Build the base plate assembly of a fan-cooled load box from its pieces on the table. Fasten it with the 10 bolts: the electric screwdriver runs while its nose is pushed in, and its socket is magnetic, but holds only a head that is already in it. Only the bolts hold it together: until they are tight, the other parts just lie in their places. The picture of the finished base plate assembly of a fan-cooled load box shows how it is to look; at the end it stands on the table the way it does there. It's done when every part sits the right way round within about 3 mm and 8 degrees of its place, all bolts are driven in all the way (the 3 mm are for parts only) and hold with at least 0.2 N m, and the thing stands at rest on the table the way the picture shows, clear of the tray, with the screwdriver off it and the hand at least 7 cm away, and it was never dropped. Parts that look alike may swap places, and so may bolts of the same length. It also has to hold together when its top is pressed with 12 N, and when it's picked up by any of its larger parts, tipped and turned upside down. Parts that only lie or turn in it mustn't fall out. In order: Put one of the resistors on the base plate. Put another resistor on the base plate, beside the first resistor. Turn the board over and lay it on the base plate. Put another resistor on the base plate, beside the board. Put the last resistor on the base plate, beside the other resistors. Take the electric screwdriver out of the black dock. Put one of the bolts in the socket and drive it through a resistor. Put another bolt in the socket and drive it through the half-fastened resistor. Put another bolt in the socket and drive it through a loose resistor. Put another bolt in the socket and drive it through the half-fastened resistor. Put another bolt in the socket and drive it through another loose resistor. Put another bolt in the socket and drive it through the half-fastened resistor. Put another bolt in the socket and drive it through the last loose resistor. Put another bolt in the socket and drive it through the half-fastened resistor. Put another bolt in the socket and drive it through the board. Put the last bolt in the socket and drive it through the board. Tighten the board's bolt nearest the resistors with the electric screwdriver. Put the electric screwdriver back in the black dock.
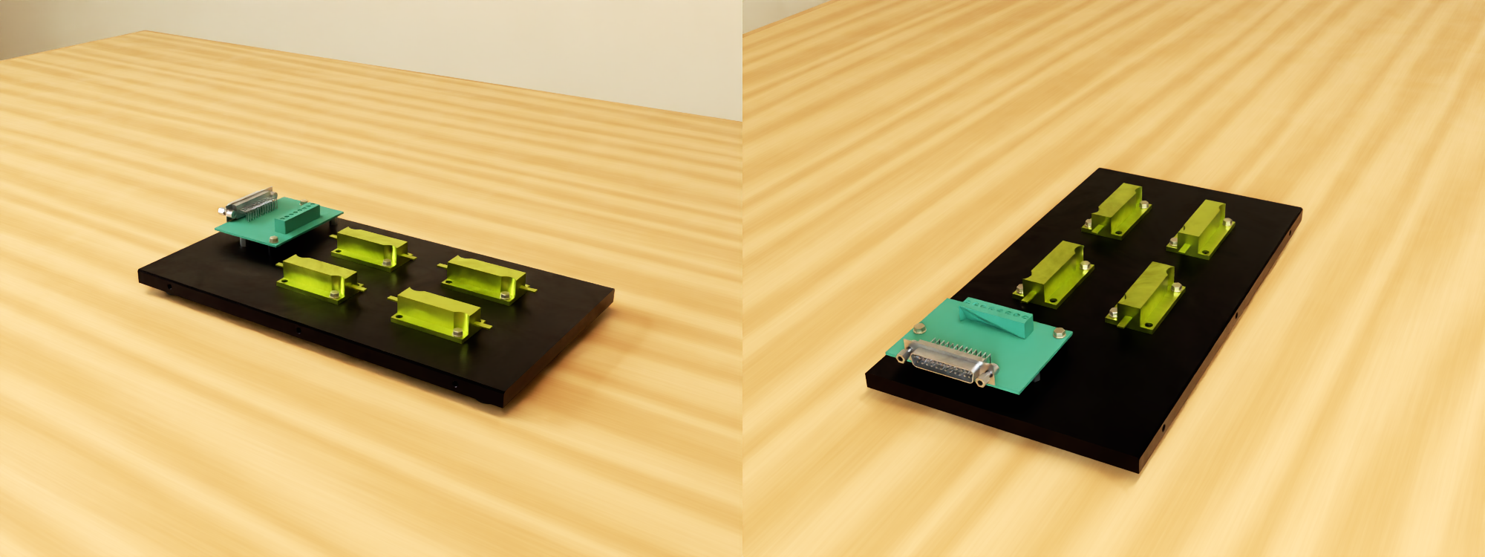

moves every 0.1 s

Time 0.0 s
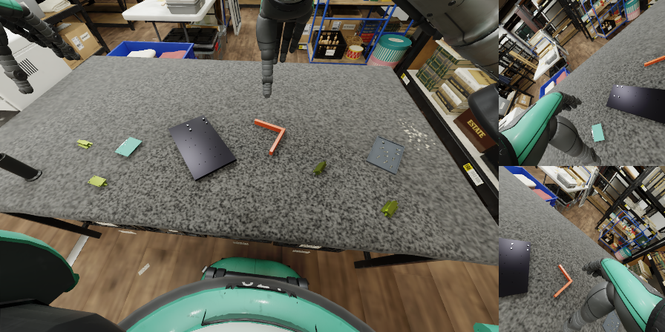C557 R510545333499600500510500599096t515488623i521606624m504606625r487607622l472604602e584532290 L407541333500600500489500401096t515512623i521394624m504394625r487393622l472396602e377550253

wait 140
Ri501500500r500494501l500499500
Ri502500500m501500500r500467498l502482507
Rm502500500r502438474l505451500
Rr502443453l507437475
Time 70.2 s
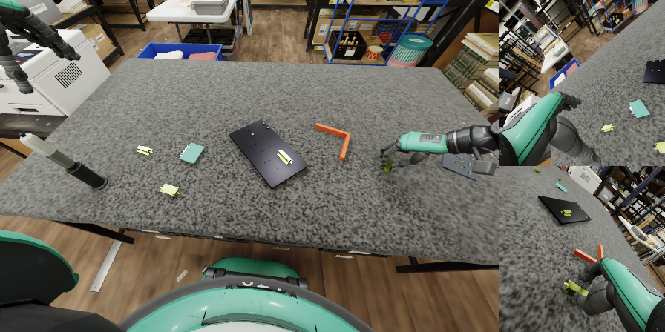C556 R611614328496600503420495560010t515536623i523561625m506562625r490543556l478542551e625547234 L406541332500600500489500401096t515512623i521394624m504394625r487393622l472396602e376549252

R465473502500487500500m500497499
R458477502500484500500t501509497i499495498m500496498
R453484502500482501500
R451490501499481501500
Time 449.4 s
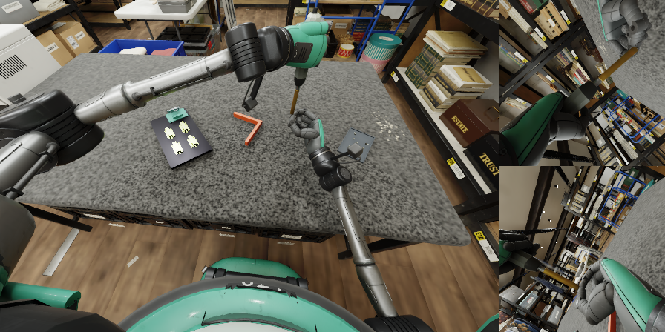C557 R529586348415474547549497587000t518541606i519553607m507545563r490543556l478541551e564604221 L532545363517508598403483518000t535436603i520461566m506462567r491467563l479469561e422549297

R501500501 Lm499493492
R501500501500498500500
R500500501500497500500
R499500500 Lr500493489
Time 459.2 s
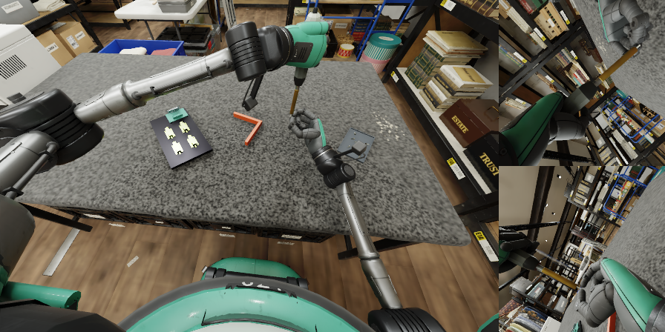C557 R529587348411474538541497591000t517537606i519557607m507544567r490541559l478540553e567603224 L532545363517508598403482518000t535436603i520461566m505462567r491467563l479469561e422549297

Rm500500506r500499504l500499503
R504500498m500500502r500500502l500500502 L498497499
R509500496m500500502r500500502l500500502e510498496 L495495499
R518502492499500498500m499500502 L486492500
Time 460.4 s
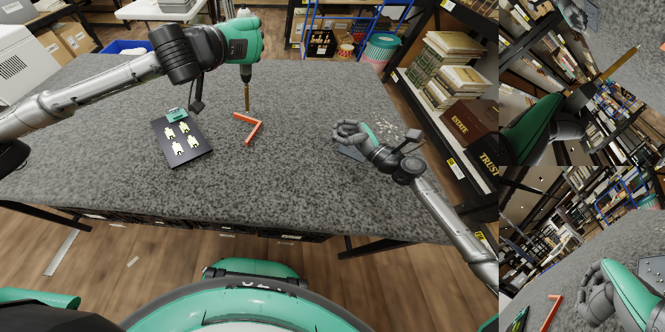C557 R566600346411526537538497592000t518537605i519558606m506543572r490541564l479539558e605585221 L494543365495507600402483496000t535436603i520461566m505462567r491467563l479469561e398546285

R551513507489499473500t501508497i501493497m500500497 L445506502499484500500
R550513507489500473500m500500497r500500497l501501497 L445507502499485500500
R549514507488500473500t499494503i499504503m500500502r500500502l500500502 L446507503500485500500
R549516507488500473500m500499503r500500502l500500502 L446510503500485500500
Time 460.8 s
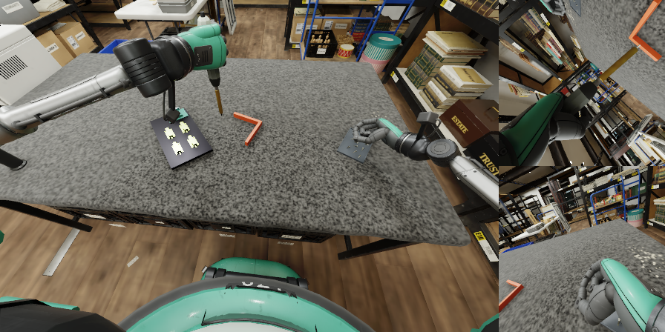C557 R586607349427562530536498593000t518539604i519556606m506543571r490540563l479539557e618568227 L471546366475507597404483476000t535436603i520461566m505462567r491467563l479469561e389546275

R549517507488500473500m500500505r500501503l500499503 L447512503500485500500
R548519506489500473500m500500502r500500502l500500502 L448515503499485500500
R546519505489500474500i500501500m500501501 L449515502500485500500e486492479
R541519505490499477500 L449515501500486500500
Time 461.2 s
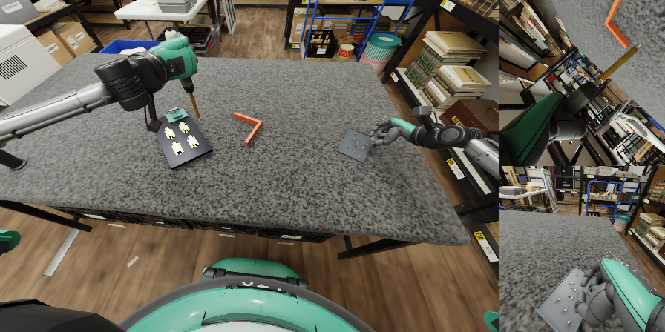C557 R607616351454587518536500593001t517535606i518559608m506543574r490540566l479539560e620563234 L450552366456507590411483458000t535436603i520461566m505462567r491467563l479469561e383544265

R533518505492499481500 L448514501500486500500
R523515503494500486500 L448517503499486500500
R515510502496500490500 L449519505499487500500
R507505501 L450522504500489500500r498493489
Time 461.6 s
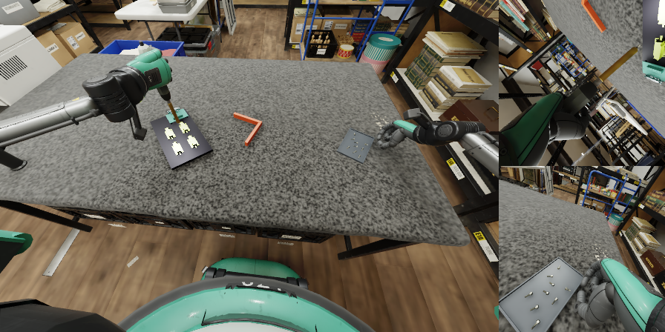C557 R616622352470595511535501594001t517535606i518559608m506543574r490540566l479539560e618564240 L428560368441507580420482443000t535436603i520461566m505462567r491467563l479469561e378542258

L451523503500492500500
L455523501500495499500
L462522499
L473520499499499499500l500492488
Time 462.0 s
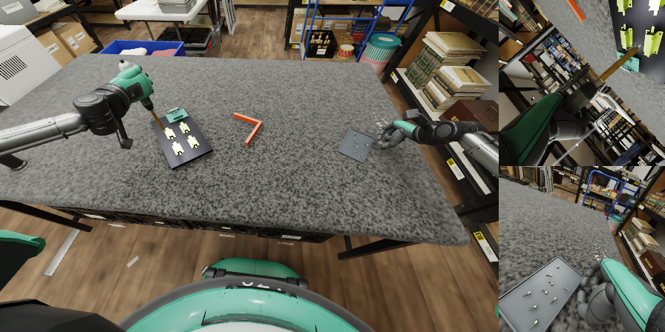C557 R616622352471595511535500594001t517535606i518559608m506543574r490540566l479539560e618564240 L411569368436506577424483438000t535436603i520461566m505462567r490467563l479469561e376539251

L483517499r499492489
L492511500
L497506500
Lr500493489
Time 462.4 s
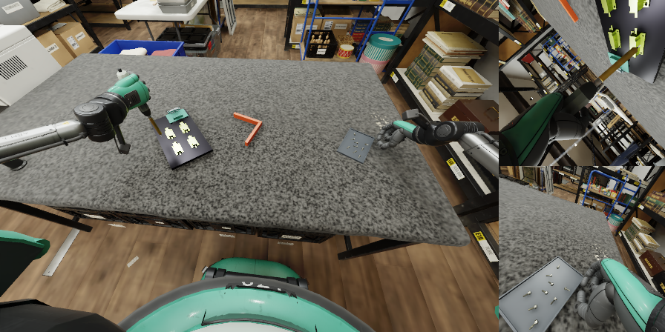C557 R616622352471595511535500594001t517535606i518559608m506543574r490540566l479539560e618564240 L408574368436507576424483438000t535436603i520461566m505462567r490467563l479469561e375539250

Ll499492488
hold
hold
hold
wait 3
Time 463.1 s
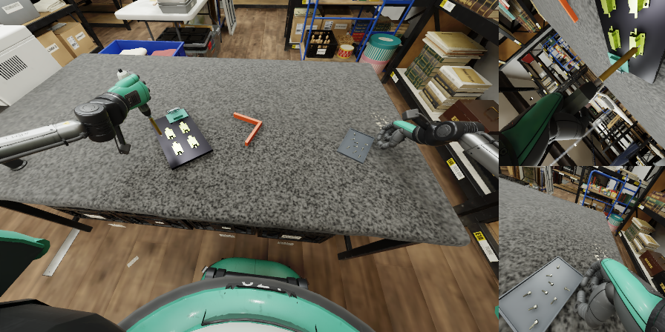C557 R616622352470595511535500594001t517535606i518559608m506544574r490540566l479539560e618564240 L408574368436507576424483437000t535436603i520461566m505462567r491467563l479469561e375539250

hold
Li501492491
hold
hold
